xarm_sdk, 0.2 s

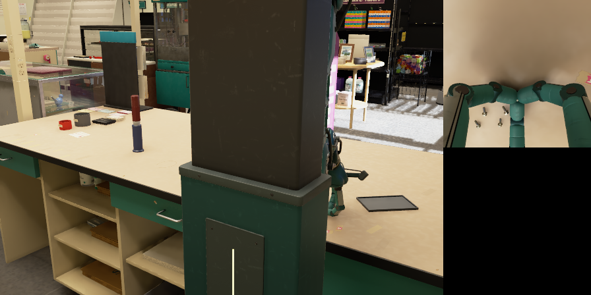R 397 77 -1, 0 1 -100, -100 -1 0, 1, tips 0 -9 136, 8 5 136, -7 4 136. Base. Camera -713 -377 543, 77 57 -28, 60 -80 -1
arm.set_servo_cartesian([396.8, 77.5, -1.0, -180.0, 0.4, -89.7])
arm.set_gripper_position(4)
arm.move_thumb(0.0, -8.6, 136.0)
arm.move_index(8.1, 4.7, 136.1)
arm.move_middle(-6.8, 3.9, 136.3)
base.move(0.0, 0.0, 0.0)

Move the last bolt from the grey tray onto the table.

arm.set_servo_cartesian([396.5, 77.1, -2.5, -180.1, 0.4, -89.7])
arm.set_gripper_position(27)
arm.move_thumb(0.0, -11.6, 136.0)
arm.move_index(10.1, 5.7, 136.1)
arm.move_middle(-8.8, 4.9, 136.3)
base.move(-0.1, 0.0, 0.0)
